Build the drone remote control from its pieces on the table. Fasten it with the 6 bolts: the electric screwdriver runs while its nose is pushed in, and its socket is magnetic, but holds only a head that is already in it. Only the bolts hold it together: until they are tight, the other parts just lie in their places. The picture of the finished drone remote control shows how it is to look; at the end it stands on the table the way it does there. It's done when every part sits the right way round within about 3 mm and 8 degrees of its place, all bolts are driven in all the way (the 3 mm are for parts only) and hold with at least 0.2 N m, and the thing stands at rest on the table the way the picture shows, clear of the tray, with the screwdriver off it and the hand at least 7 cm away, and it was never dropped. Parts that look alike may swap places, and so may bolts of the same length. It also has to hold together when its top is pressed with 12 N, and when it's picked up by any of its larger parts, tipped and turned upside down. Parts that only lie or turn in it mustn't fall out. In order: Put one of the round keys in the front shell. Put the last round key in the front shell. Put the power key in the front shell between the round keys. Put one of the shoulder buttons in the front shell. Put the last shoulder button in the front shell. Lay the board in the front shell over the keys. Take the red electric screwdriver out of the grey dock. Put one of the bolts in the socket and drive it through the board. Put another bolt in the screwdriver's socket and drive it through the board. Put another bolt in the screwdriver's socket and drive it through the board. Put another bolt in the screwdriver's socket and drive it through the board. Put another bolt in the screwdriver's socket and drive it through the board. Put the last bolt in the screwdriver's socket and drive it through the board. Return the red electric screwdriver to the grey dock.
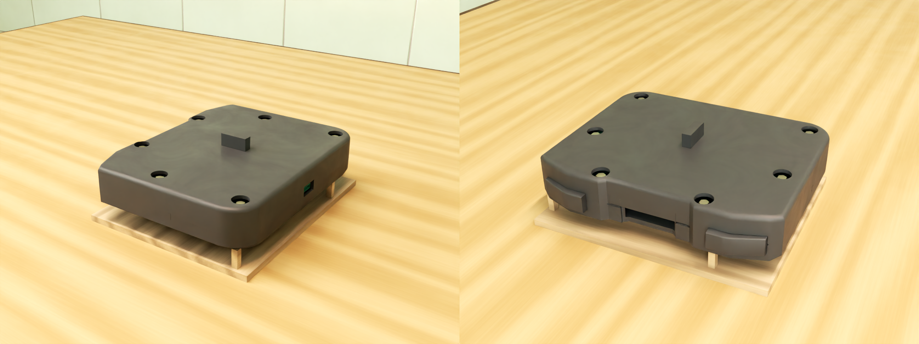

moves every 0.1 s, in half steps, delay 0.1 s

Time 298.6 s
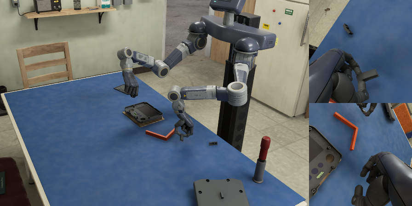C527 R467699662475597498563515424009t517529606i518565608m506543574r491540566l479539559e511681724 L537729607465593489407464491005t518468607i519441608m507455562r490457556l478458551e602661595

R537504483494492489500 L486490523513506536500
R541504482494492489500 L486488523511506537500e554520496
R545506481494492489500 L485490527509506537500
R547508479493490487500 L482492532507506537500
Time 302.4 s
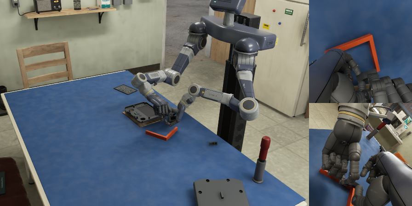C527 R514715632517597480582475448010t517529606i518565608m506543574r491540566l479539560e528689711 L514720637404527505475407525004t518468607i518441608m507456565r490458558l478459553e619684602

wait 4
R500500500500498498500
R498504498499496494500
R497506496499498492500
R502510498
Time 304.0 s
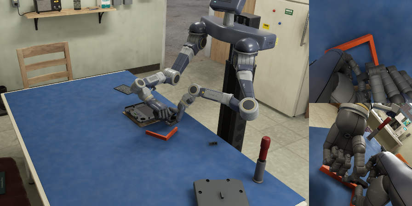C527 R515721630521596480581471449010t517529606i518565608m506543574r491540566l479539560e527688710 L514720637404527505475407525004t518468607i518441608m507456565r490458558l478459553e619684602

Rt500504500i500495500
Rt500505500
Ri500495500
Ri501494500
Rt500497500i501494500
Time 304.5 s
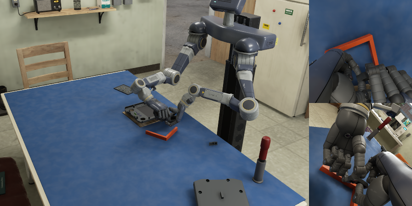C527 R515721630521596480581472449003t517533607i518560608m506543574r491540566l479539560e527688710 L514720637404527505475407525004t518468607i518441608m507456565r490458558l478459553e619684602

Ri501494500
Ri500495499
Rt500503499i500498498m500500499r500500499l500500499
Rm500500497r500500497l500500497
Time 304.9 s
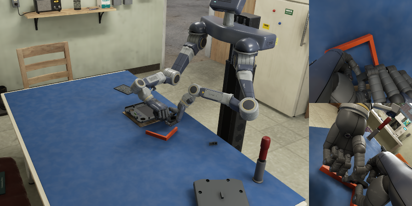C527 R515721630521596480581471449003t517531607i519554609m506543574r491540566l479539560e527688710 L514720637404527505475407525004t518468607i518441608m507456565r490458558l478459553e619684602

Rt500504499i500498499m500500497
Rm500500497r500500497l501500497 Lt500498498
Rt501502499m500500497r500500497l501501498
Ri501497498m500500497
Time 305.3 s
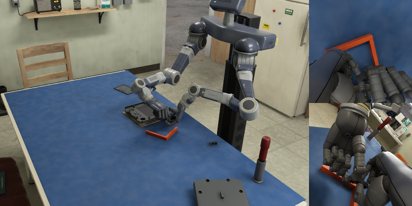C527 R515721630521596480581471449000t517534606i519554608m507544571r491540563l479539557e527688710 L514720637404527505475407525004t517468607i518441608m507456565r490458558l478459553e619684602

Rm500500497r499501498l500501499
Rt500502499l500501499
hold
Rr500501499
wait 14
Ri500497499
hold
hold
hold
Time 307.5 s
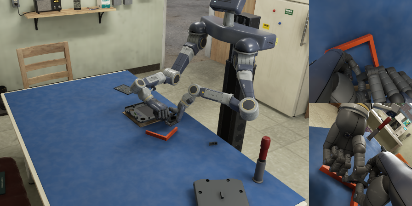C527 R515721630521596480581471449000t518534607i519554608m507544567r490542560l479541554e527688710 L514720637404527505475407525004t517468607i518441608m507456565r490458558l478459553e619684602

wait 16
Ri501497498
hold
hold
Lt500499499i501503499
Lt500499500i500501500
Lt500501500i500499500
Lt500503500i499497500
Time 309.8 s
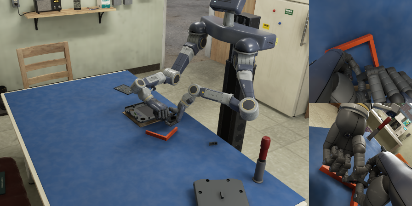C527 R515721630521596480581471449000t518534607i519553608m507544567r490542560l479541554e527688710 L514720637404527505475407525004t517468607i518441609m507456565r490458558l478459553e619684602

Lt500505501i499496499
Lt500506500i499492499m500500501r500500501l500500501
Lt500503500m500501505r500500503
Lt500501499m500500506r500500504l501503503
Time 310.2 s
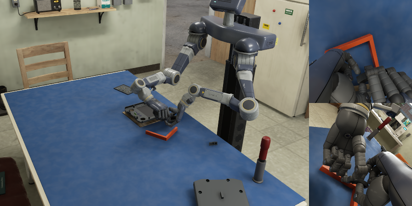C527 R515721630521596480581471449000t517534607i519553608m507544567r490542560l479541554e527688710 L514721637404527505475407525013t517473607i517435608m507456566r490458558l478459553e619684602

Li500499500m500500506r500500504l501502504
Lm500500504r500500502
L505498503m500500503r500500502
L511494502r500500502l500500502
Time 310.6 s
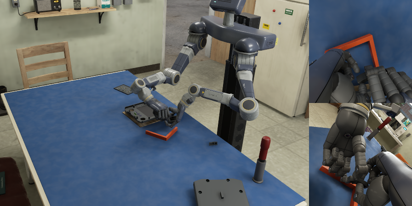C527 R515721630521596480581471449000t517534607i519553608m507544567r490542560l479541554e527688710 L514720637404527505475407525014t517474606i517432608m507456573r490458563l479461557e619684602

L518492501
L525492501r500501501l500500502
R499496504 L531490500r500501501
R487492508502502498500 L537488501502498500500
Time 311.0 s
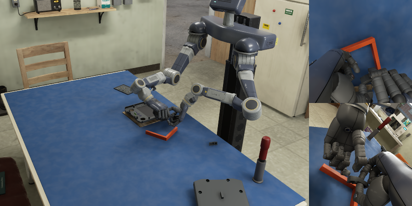C527 R515721630521596480581471449000t517534607i519553608m507544567r490542560l479541554e527688710 L518719636404527505475407525014t517474606i517432608m507456574r490459565l478461559e622684601

R476488511506506497500 L541490501504494499500r500501501
R472488513509512494500 L540492499507490497500
R475490517515516491500 L538494495511486494500
R473492519518522488500 L537494493513482493500
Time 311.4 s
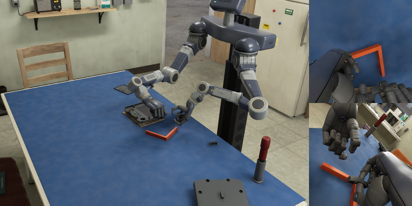C527 R510719632523596484577471443000t517534607i519553608m507544567r490542560l479541554e525685710 L527717635404529501472406520014t517474606i517432608m507456574r490460566l478461559e630683601

R469494520521526490500 L537494493515480493500t500499500
R470496524522526490500 L535496493517478491500t500497499i500503499m500500499r500500499l500500499e521512512
R470494526522528490500 L533496492519476490500t500495498i500505498m500500497r500500497l501500497
R470494526523528492500 L530496488519476490500i501504499
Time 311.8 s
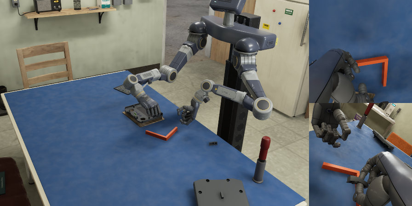C527 R504718637530595494562476425000t517534607i519553608m507544567r490542560l479541554e522684711 L535717633407535490464407503012t517472606i517434607m507456573r490460565l478461559e636684603

R472496526523528494500 L528498487519476490500t500497499i500503499m500500497r500500497l501499497
R470496526522530496500 L526500487519474490500t500498500i500502500m500500497r500500497l501499497
R471498528522530496500 L526500489518474488500t500498500i500502500m500500497
R471498528522530496500 L526500489518474488500t500503502i499498502m500500502r500501503l500501504
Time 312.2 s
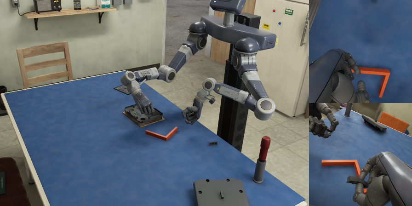C527 R497717643534594503542488410000t517534607i519553608m507544567r490542560l479541554e521685714 L541717629413544478459411482006t517468605i518438606m507456569r490460561l479460555e639685605

R473500528522530498500 L526500489519474490500m500500506
R473500528522530500500 L527500491521474490500l500500504
R473498528523530502500 L529500491520474488500m500500502r500500502
R475498529521530502500 L528500489520474488500m500500501r500499501
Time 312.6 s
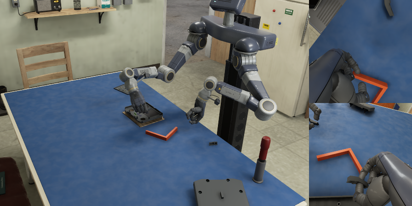C527 R491717649537592511520503402000t517534607i519553608m507544567r490542560l479541554e519686717 L548718626422555469457418461010t517471607i517435608m507456574r490461565l479461559e641687606

R475498531519532503500 L526500489520472488500r500499501
R471498532519532505500 L524500489520472486500
R471500530518532507500 L524500487520472486500
R471500530516532507500 L524502485520472488500
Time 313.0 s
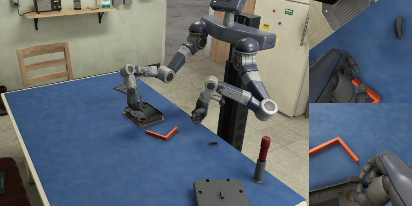C527 R485717655538591515496518402000t517534607i519553608m507544567r490542560l479541554e519689721 L554719623436567464460430441010t517471607i517435608m507456575r490460566l479461559e642688608

R473498531516532507500 L525504483520470488500
R476498533514532510500 L524502485520470486500
R476500533512532510500 L522502488520472486500
R474502533510532510500 L522504490520472488500
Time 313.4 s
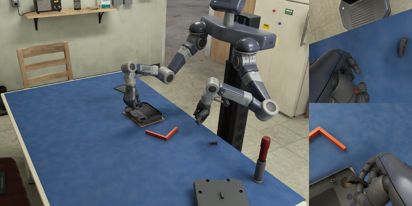C527 R479717662536592516470527409000t517534607i519553608m507544567r490542560l479541554e520692724 L560720619451579463469444423010t517471607i517435608m507456575r490460566l479461559e644689609

R474502533510534512500 L522504488520470488500
R474502533508534513500 L522504486520470486500e504496497
R474502535506534511500 L521506484520472486500e510482488
R476502533504534511500 L521508484518472486500
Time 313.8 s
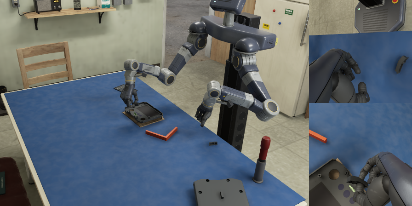C527 R472718669532594513446529421000t517534607i519553608m507544567r490542560l479541554e521695728 L565722616467588467483460410010t517471607i517435608m507456575r490460566l479461559e645690610

R477504531503534514500 L524508485518472486500
R478508535501534514500 L524508485520472488500e512490498
R478508537498536513500 L523508483518472488500e517478491
R478508535494536513500 L523512483518472486500
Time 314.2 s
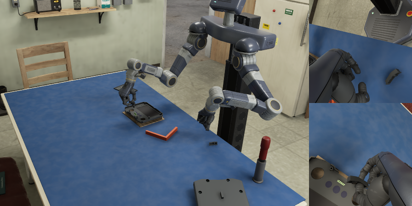C527 R467720676526596506424524439000t517534607i519553608m507544567r490542560l479541554e524700732 L571724613483595475500474403010t517471607i517435608m507456575r490460566l479461559e648688610

R478510533494534511500 L522516486518472486500
R477514531492532512500 L520520486516472489500
R478516526492530512500 L518524486514474489500
R482518524491526508500 L514526489512480490500e505504505
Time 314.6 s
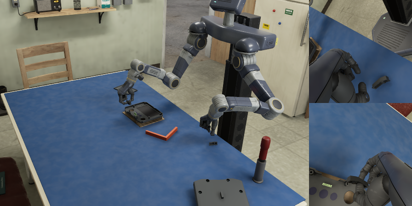C527 R462722682517598495409514460000t517534607i519553608m507544567r490542560l479541554e530705736 L576728609496599485520486403010t517471607i517435608m507456575r490460566l479461559e650688611

R487522519493520505500 L511528494509486492500
R493528516495514505500 L507534495506490497500
R496530511496508503500 L506534497504494499500
R497528507 L504526499
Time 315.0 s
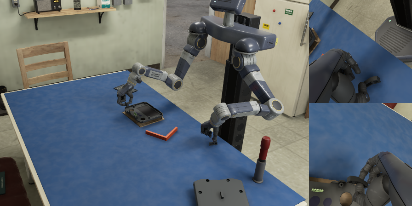C527 R459728685512599489404508472000t517534607i519553608m507544567r490542560l479541554e534709738 L578735608502600492529492405010t517471607i517435608m507456575r490460566l479461559e651690613

R500522502 L502518500
hold
hold
L500498502
